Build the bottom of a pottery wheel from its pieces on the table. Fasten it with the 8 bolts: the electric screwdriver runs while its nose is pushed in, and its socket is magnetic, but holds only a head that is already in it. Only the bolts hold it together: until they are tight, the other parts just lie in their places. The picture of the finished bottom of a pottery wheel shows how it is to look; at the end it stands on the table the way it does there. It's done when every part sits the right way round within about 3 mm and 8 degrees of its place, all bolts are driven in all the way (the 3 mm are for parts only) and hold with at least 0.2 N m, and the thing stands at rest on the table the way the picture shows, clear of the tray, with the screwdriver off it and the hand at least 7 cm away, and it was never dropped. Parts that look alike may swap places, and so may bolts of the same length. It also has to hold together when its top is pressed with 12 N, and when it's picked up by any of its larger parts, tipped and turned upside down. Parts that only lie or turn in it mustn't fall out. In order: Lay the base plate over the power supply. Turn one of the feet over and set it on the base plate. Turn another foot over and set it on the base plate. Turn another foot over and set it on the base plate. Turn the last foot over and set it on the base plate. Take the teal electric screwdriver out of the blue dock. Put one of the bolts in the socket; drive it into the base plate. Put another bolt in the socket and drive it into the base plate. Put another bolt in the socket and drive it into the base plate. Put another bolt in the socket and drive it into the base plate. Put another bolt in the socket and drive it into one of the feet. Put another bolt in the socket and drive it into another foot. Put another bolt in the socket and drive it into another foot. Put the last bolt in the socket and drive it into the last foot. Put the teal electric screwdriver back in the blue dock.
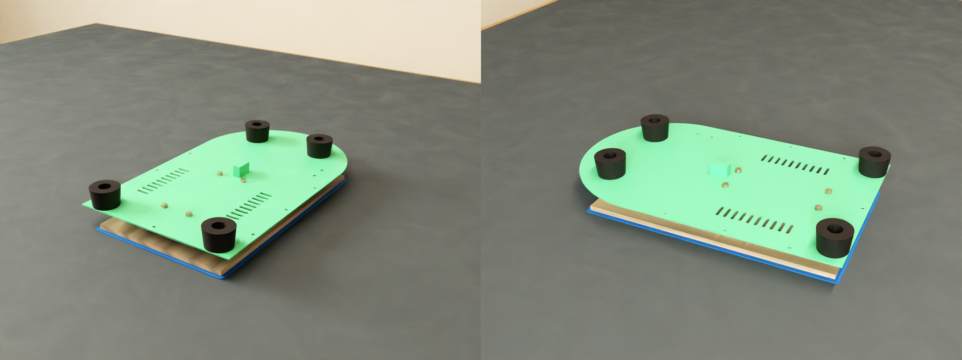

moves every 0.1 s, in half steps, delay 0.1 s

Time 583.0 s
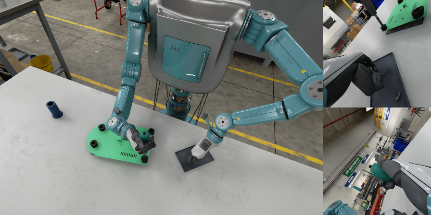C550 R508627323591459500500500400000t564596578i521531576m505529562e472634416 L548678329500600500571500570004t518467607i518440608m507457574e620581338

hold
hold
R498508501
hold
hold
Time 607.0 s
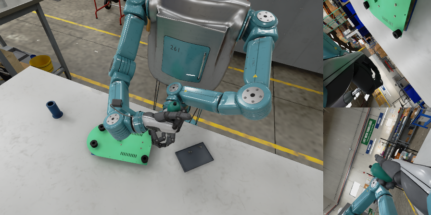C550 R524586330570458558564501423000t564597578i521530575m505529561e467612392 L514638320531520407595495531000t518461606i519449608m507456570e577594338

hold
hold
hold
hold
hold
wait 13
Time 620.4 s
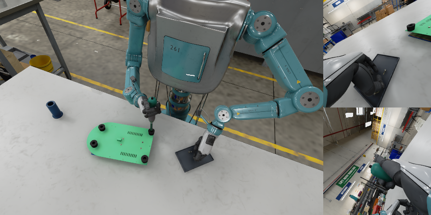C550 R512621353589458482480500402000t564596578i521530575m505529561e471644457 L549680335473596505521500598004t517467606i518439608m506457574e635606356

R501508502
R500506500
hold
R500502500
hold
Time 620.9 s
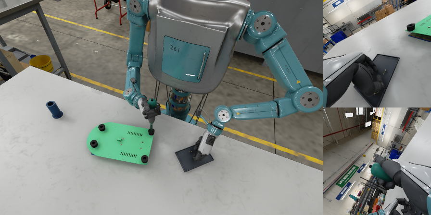C550 R512623354589458482480500402000t564596578i521530575m505529561e472644457 L549680335473596505521500598004t517467606i518439608m506457574e635606356

R503502501
hold
R502504499
hold
R500504500
R498504501
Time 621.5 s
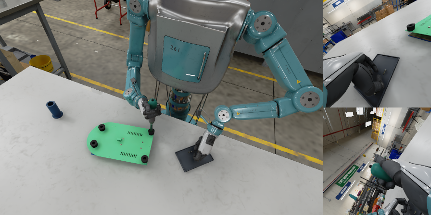C550 R513623354589459482480500402000t564596578i521530575m505530561e472644457 L549680335473596505521500598004t517467606i518439608m506457574e635606356

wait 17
R500500500
R500496500
R498492501
R500488500
R500486500
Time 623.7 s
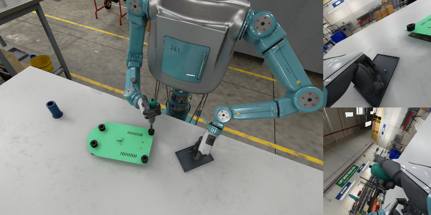C550 R513622354589458482480500402000t564596578i521530575m505530561e471644458 L549680335473596505521500598004t517467606i518439608m506457574e635606356

R500486500
R500486500
R500488500
hold
hold
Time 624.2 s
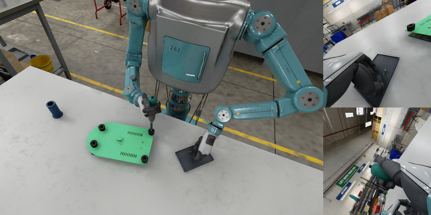C550 R512619354589458482480500402000t564596578i521530575m505530561e470644457 L549680335473596505521500598004t517467606i518439608m506457574e635606356

hold
hold
hold
hold
hold
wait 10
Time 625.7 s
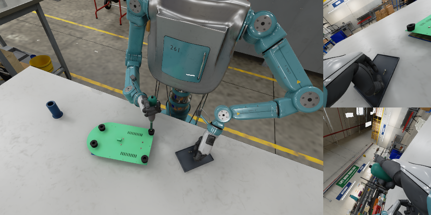C550 R512619354589458482480500402000t564596578i521530575m505530561e470644457 L549680335473596505521500598004t517467606i518439608m506457574e635606356

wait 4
R502502499
R502508499
R500510500
R500510500
R500510500
R500508500
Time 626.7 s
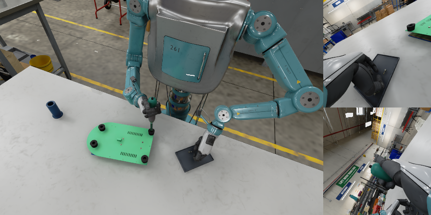C550 R513622353589458482480500402000t564596578i521530575m505530561e472644457 L549680335473596505521500598004t517467606i518439608m506457574e635606356

R500506500
hold
R501502502
R501502502e494498502
R501504502
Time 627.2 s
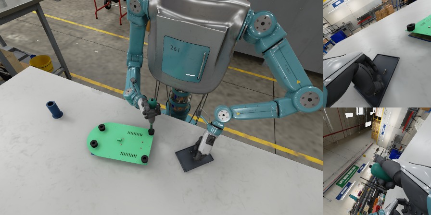C550 R513623354589458482480500402000t564596578i521530575m505530561e472644458 L549680335473596505521500598004t517467606i518439608m506457574e635606356

hold
R500502500
R500502500
hold
hold
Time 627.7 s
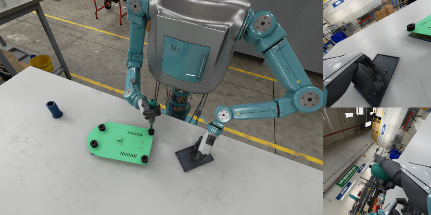C550 R513624354589458482480500402000t564596578i521530575m505530561e472644458 L549680335473596505521500598004t517467606i518439608m506457574e635606357

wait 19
R503500501
R503502501
R500502500
R499502498
R499502498
R500502500
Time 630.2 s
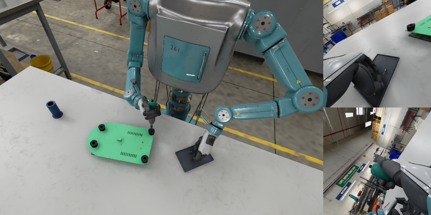C550 R513625354589458482480500402000t564596578i521530575m505530561e472644458 L549680335473596505521500598004t517467606i518439608m506457574e635606356

R503500501
R503500501
R498500501
hold
R501500497
